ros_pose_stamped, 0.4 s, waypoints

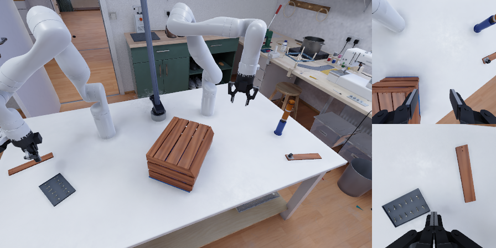R 266 -613 130, 0 -1 -100, -100 -8 1, 0. L 379 319 301, 0 0 -100, 69 73 0, 59. Camera 1016 -216 807, -71 29 -64, 36 93 3
right_pose: {position: {x: 0.2665, y: -0.6126, z: 0.1297}, orientation: {x: 0.734, y: -0.679, z: 0.000, w: 0.004}}
right_gripper: {position: 0.0000}
left_pose: {position: {x: 0.3790, y: 0.3189, z: 0.3009}, orientation: {x: 0.369, y: 0.930, z: 0.002, w: 0.000}}
left_gripper: {position: 0.0586}

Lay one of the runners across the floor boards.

right_pose: {position: {x: 0.1564, y: -0.6720, z: 0.1109}, orientation: {x: 0.808, y: -0.589, z: -0.003, w: 0.003}}
right_gripper: {position: 0.0538}
left_pose: {position: {x: 0.3790, y: 0.3188, z: 0.3009}, orientation: {x: 0.369, y: 0.930, z: 0.002, w: 0.001}}
